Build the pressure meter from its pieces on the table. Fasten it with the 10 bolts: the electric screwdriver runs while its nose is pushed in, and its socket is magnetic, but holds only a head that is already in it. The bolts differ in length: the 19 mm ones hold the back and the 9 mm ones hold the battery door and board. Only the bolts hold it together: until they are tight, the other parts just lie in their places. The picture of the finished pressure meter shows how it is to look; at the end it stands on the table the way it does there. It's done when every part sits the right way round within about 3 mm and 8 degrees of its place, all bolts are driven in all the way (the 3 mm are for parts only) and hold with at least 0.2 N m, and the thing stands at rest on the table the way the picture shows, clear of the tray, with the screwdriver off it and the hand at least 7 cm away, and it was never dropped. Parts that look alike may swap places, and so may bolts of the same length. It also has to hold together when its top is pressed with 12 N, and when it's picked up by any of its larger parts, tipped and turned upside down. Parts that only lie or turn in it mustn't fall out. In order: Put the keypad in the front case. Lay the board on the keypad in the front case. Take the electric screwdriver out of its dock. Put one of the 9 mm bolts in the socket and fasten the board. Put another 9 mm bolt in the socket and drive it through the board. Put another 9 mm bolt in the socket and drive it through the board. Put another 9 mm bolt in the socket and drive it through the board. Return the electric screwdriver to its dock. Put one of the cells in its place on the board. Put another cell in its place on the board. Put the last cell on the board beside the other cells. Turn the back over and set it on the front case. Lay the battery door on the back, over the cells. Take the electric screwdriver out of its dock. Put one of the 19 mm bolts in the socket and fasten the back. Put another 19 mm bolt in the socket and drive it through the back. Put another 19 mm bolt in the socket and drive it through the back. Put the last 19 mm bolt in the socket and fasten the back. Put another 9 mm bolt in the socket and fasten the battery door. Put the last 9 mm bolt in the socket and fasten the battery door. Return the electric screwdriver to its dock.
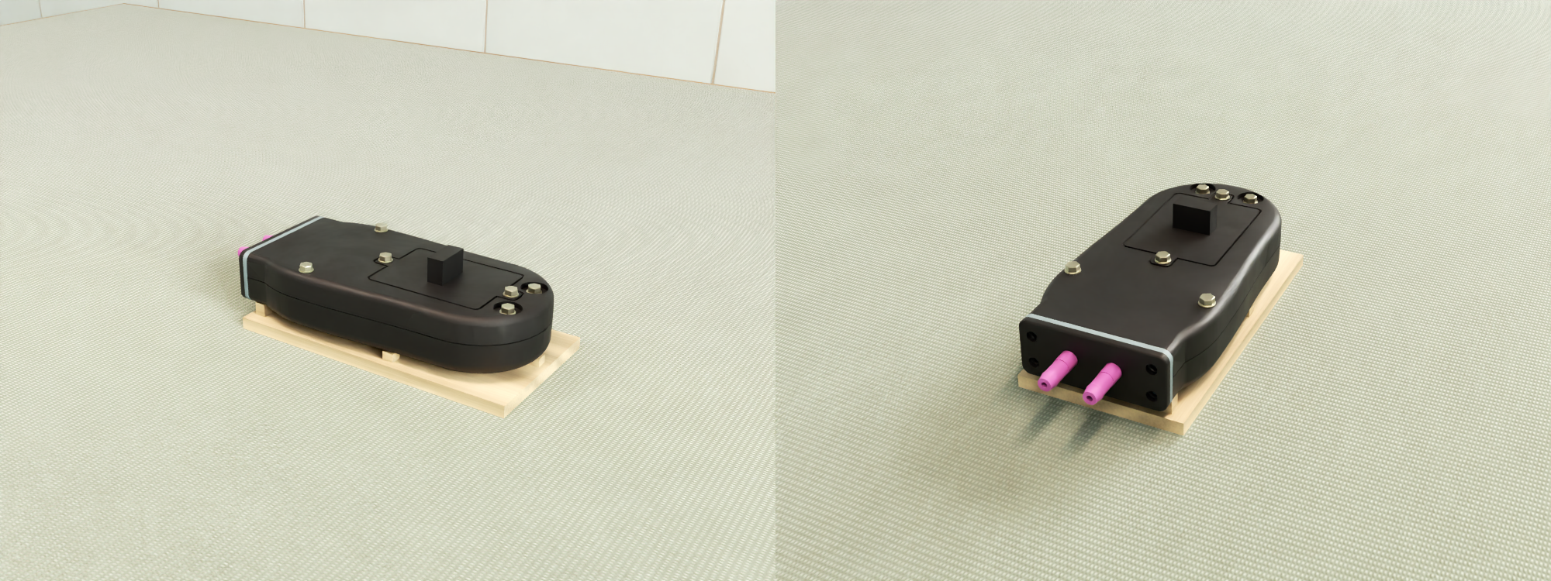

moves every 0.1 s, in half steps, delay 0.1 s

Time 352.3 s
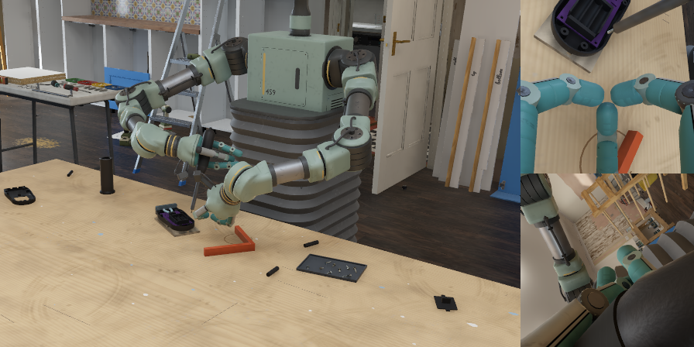C517 R483630696598515486507538592024t500525637i512512655m484508656e405607770 L468660672462560570502425566007t500512633i510494633m490494633e555607652

Rt502510491 L483522536
Rt502509492 L486516533
Rt502508493
Rt502508493m500496499 L496504513500500500500
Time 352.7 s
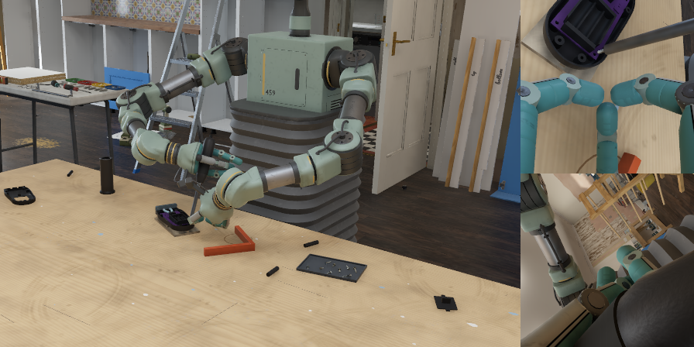C517 R483634696598516486507538592025t500527635i512512655m484508656e406608770 L465664677463559571498423563007t500512633i510494633m490494633e553610654

Rt502509493
Rt502509493m500496499
Rt502510491m500496499
Rt502510491i501497500 L502496502
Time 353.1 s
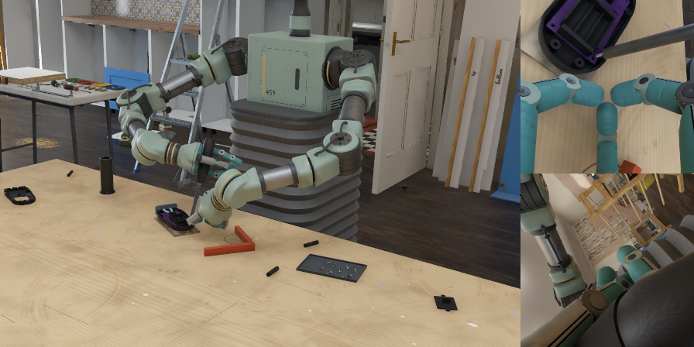C517 R483634696598516486507538592023t500525637i512512655m486507655e406608770 L465665678463559572498422563007t500512633i510494633m490494633e552610654

R502496502t502510491m501496499
Rt502509492m501495499
Rt502509492m501495499
Rt502509492
Rt502509493
Rt502508493
Rt502509492m500497500
Rt502510491
Rt502509492m499497500
Rt502508493m498497500
Rt502508493m497498501
Rt502508493
Rt502508493m498497500
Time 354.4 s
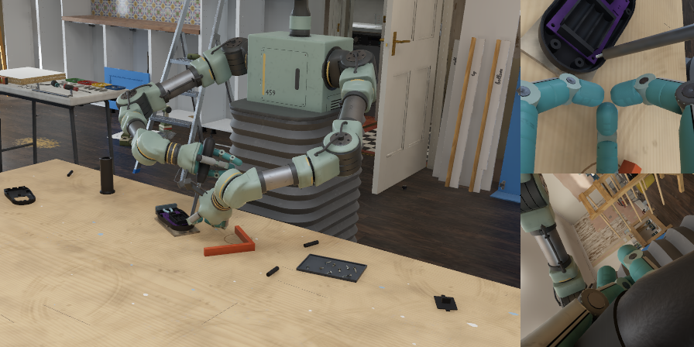C517 R484634696598516486507538592027t500527635i513512655m483509656e406608769 L465664677463559572498422563007t500512633i510494633m490494633e552610654

Rt502508493m498497500
Rt502509493
Rt502508493m500496499
Rt502510491
Rt502510491m502495499
Rt502509492m501495499
Rt502508493
Rt502509492
Rt502509493
Rt502508493m500495500
Rt502509492
Rt502510491m500496500
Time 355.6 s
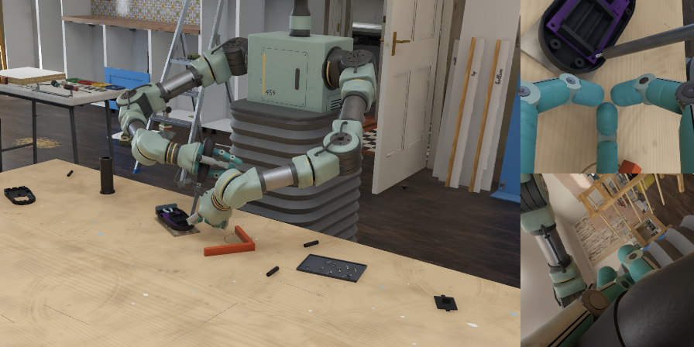C517 R484634696598516486507538592024t500525636i513512655m485508656e406608770 L465664677463559572498422563007t500512633i510494633m490494633e552610654

Rt502509492
Rt502509492m501495499
Rt502509492
Rt502509493
Rt502508493
Rt502509492i499496500
Rt502510491
Rt502509492
Rt502509492i500497500
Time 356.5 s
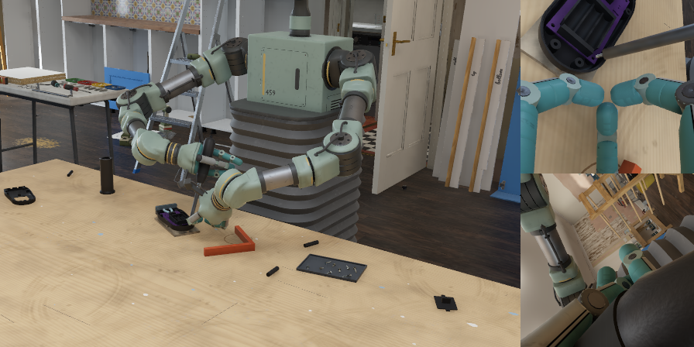C517 R484634696598516486507538592027t500527635i514513656m485508656e406608769 L465664677463559572498422563007t500512633i510494633m490494633e552610654

Rt502509492i499496499
Rt502509493i498495499
Rt502508493i499496499
Rt502509492i498495499
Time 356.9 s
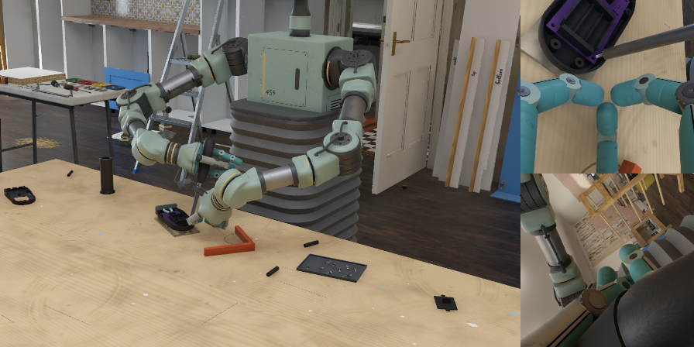C517 R484634696598516486507538592025t500527635i513513655m485508656e406608769 L465664677463559572498422563007t500512633i510494633m490494633e552610654

Rt502510491
Rt502509492i498495499
Rt502509492
Rt502509492
Rt502508493
Rt502508493m500495499
Rt502508493
Rt502508493i501496500
Rt502508493
Rt502508493
Rt502508493
Rt502508493m499497500
Rt502508493
Rt502508493
Rt502508493
Rt502508493
Rt502508493
Rt502508493
Rt502508493
Rt502508493
Rt502508493
Rt502508493
Rt502508493
Rt502508493
Rt502508493m501496499
Rt502508493
Rt502508493
Rt502508493
Rt502508493
Rt502508493
Rt502508493i501496500
Rt502508493m500496500
Rt502508493
Rt502508493m500497500
Rt502508493i499496499
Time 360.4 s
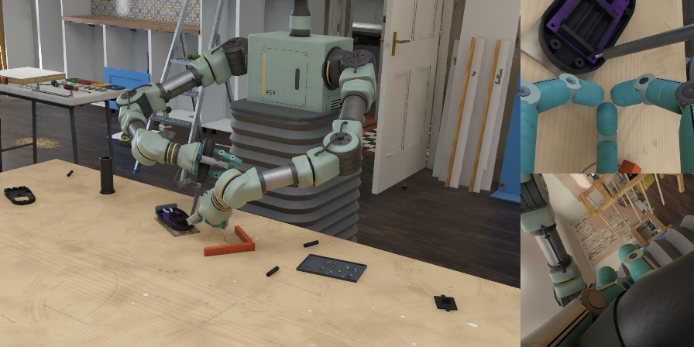C517 R484634696598516486507538592025t500527635i512512655m485508655e406608769 L465664677463559572498422563007t500512633i510494633m490494633e552610654

Rt502508493
Rt502508493m500496499
Rt502508493
Rt502508493i499496500m500495499
Rt502508493
R502500498498500502500t502508493
R501502496496500503500t502508493i499496500
Rt502508493
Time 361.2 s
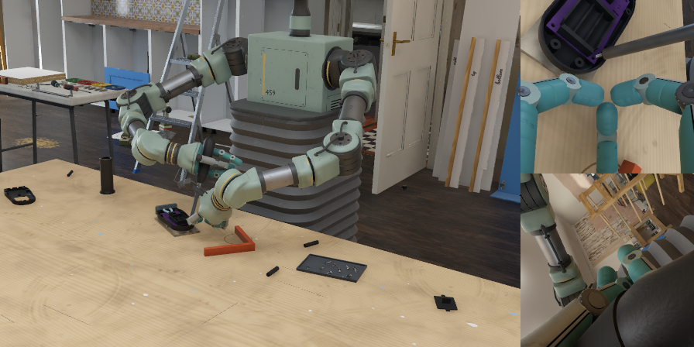C517 R484634695598516486507538592025t500527635i513512656m485508655e406608769 L465664677463559572498422563007t500512633i510494633m490494633e552610654

R502502500t502508493i501497500
R503500504t502508493i499496499
Rt502508493
R503498506t502508493i497495499
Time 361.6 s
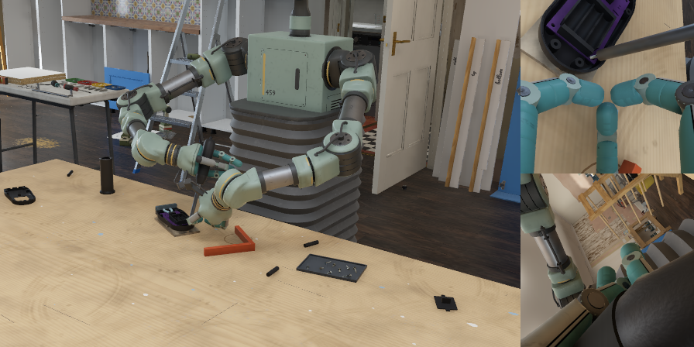C517 R484635695598516486507539592026t500527635i513513656m485508655e406609769 L465664677463559572498422563007t500512633i510494633m490494633e552610654

R503498506t502509493i499496499
R503498506t502509493i498495499
R503498506t502510491i500495499
R503498506t502510491i499494498
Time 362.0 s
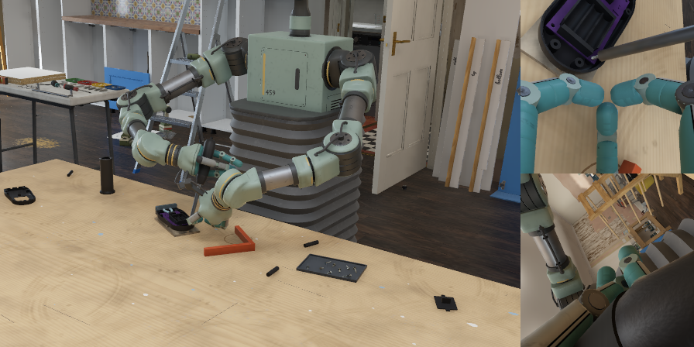C517 R484635696598516486507539592023t500523638i512513656m485508655e406609770 L465664677463559572498422563007t500512633i510494633m490494633e552610654

R503496504502500502500t502510491i501495499
R496490493508500498500t502510491i502495498m500496500
R490482482517500493500t502509492
R484476469524500487500t502510492i502496498m500496500
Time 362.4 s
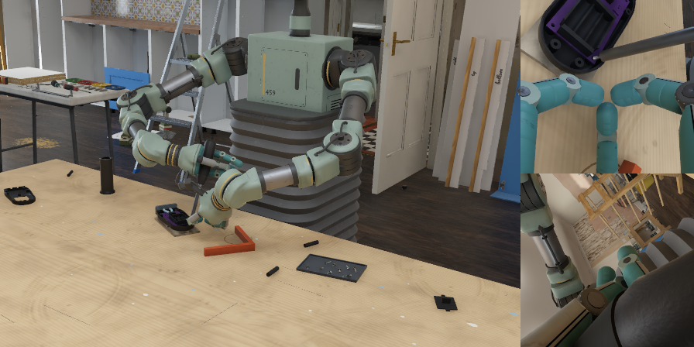C517 R483634695598515487507536593024t500527635i511511654m484508656e406609769 L465664678463559572498422563007t500512633i510494633m490494633e552610654

R478474461529500484500t502509493i503497499
R475476456533500481500t502509492i505500500m499496500
R473478454533500481500t502510491i506500501m499496500
R473482458531500482500t502510491i507501501m499496500
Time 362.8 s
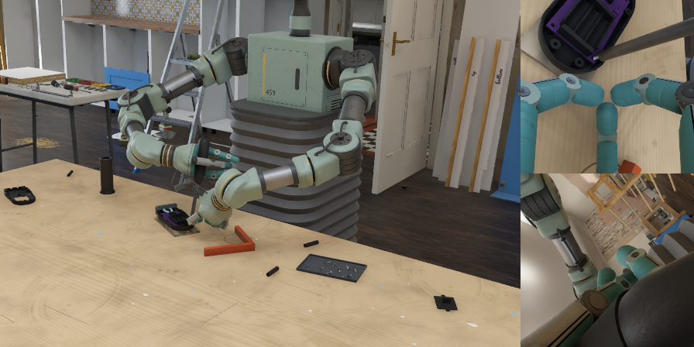C517 R480630689599508489510520598028t500526635i514512654m481510657e409608763 L465664678463559572498422563007t500512633i510494633m490494633e552610654

R476486462527500482500t502509492i500497500m501495499
R479490467524500485500t502509492i498496500m502494499
R485494474518502488500t502509492i497496500m504493498
R491496483513502491500t502508493i498496500
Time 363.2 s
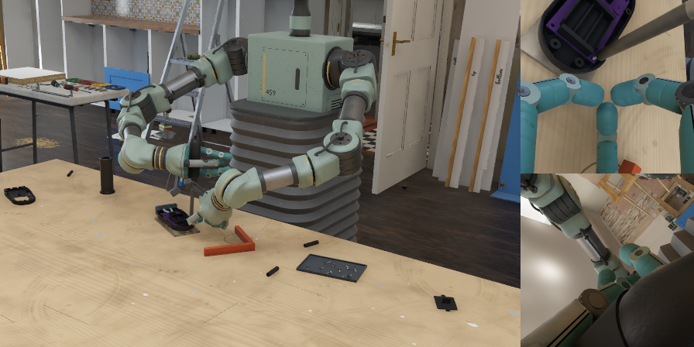C517 R476628683599502489510507599028t500527635i514512654m482510656e411608757 L465664677463559572498422563007t500512633i510494633m490494633e552610654

Rt502508493m503493498
Rt502508493i501498501m501495499
Rt502508493i501498501m502494498
R501502504500500500500t502508493i499498500m500495499
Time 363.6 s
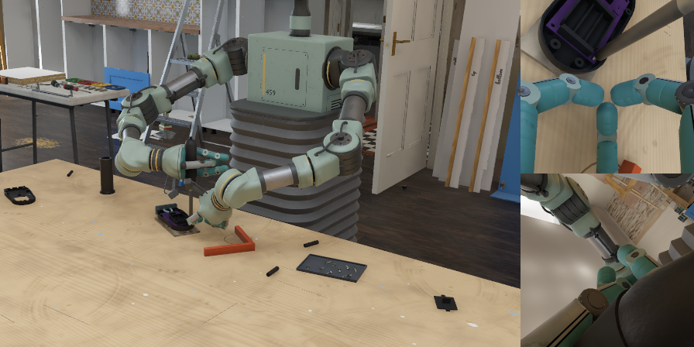C517 R475628681599500489511502599027t500527635i515513656m485508656e412608756 L465664678463559572498422563007t500512633i510494633m490494633e552610654

Rt502509493i497496499
Rt502509493i496495499m499495498
Rt502510491i496495499
R501498504t502510491m499496498
R500496502t502510491m499497498
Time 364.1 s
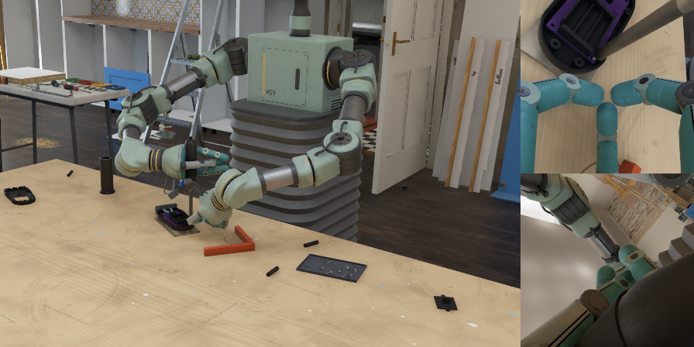C517 R475628682599500489511502599023t500526636i512513655m486506654e412608756 L465664677463559572498422563007t500512633i510494633m490494633e552610654

R500494502t502509492m501497497
R502490502496500501500t502509492m499498499
R513490516487500509500t502509493m497499500
R523494534474500515500t502508493i499495500m495500501e482490524
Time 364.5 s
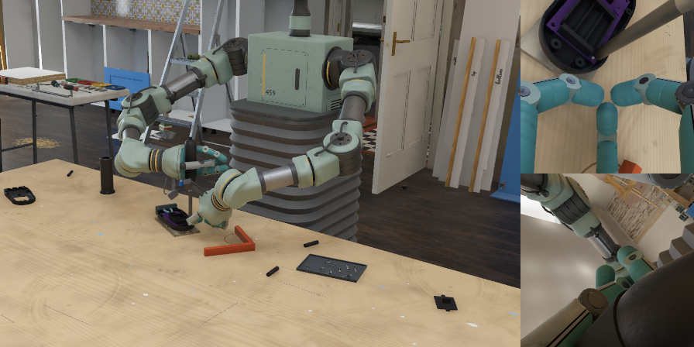C517 R476628682599500489511503599023t500527635i512513655m487505652e412608756 L465664677463559572498422563007t500512633i510494633m490494633e552610654

R533504553464500523500t502509492m498499501
R537514562458500527500t502509492m497499502
R539524566455500529500t502509492i496493498m500498501
R539528562455498529500t502508493i494492497
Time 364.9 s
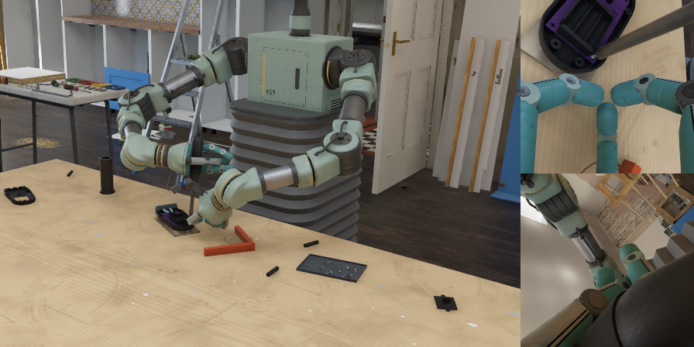C517 R480629688599508488510521597027t500527635i514514656m484507654e408607764 L465664677463559572498422563007t500512633i510494633m490494633e552610654

R529520545465498521500t502508493m503497500
Rt502508493i500496499m501497500
R506502511t502508493i501497500m501497500
Rt502508493
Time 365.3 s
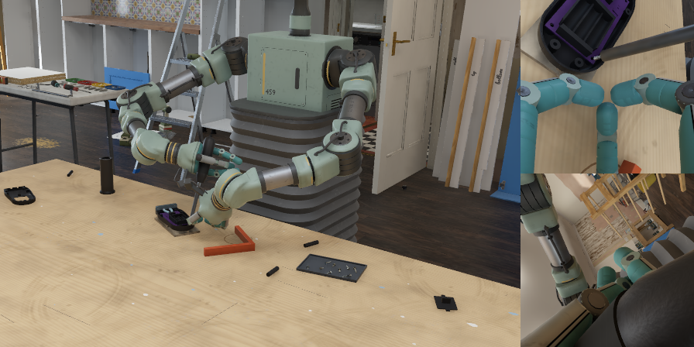C517 R484633695598516486507539592023t500527635i510511654m485508655e406608769 L465664678463559572498422563007t500512633i510494633m490494633e552610654

Rt502508493
Rt502508493i500497500m500497500
Rt502508493i500497500
Rt502508493i501497500
Rt502508493
Rt502508493
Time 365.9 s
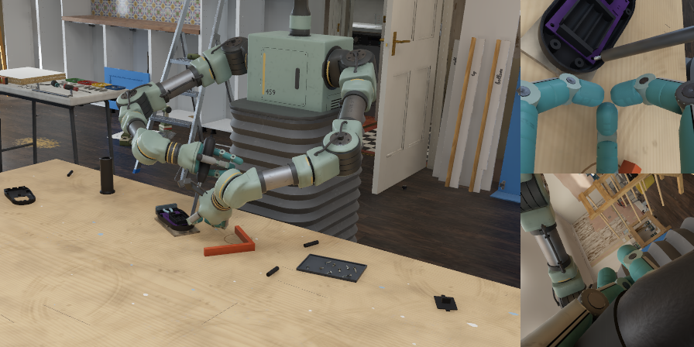C517 R484633695598516486506539592026t500527635i513512655m484509656e406608769 L465664677463559572498422563007t500512633i510494633m490494633e552610654

Rt502508493m502495499
Rt502508493
Rt502508493
Rt502508493
Rt502508493
Rt502508493m502495499
Rt502508493
Rt502508493
Rt502508493m502495499
Rt502508493i499497500
Rt502508493
Rt502508493
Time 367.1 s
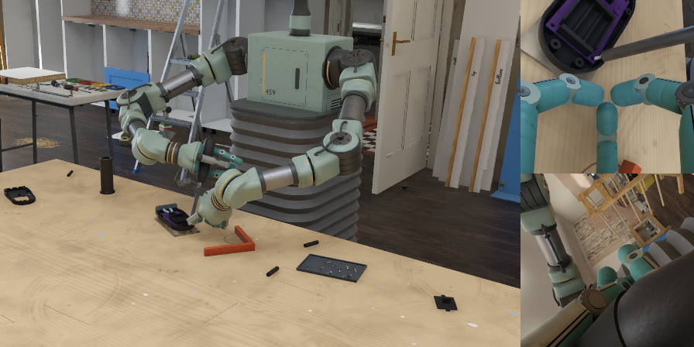C517 R484633695598516486506539592026t500527635i514513656m485508655e406608769 L465664677463559572498422563007t500512633i510494633m490494633e552610654

Rt502508493
Rt502508493i499496500m501494499
Rt502508493
Rt502508493i499496500
Rt502508493i499496500
Rt502509493i497495499
Rt502509493i496494499m502496499
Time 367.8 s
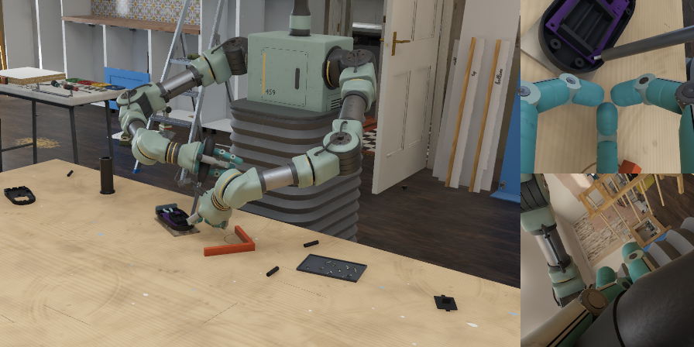C517 R484633695598516486506539592026t500525637i515514656m484507655e406608769 L465664677463559572498422563007t500512633i510494633m490494633e552610654

Rt502510491i498495499
Rt502510491
Rt502510491i495493498
Rt502510492
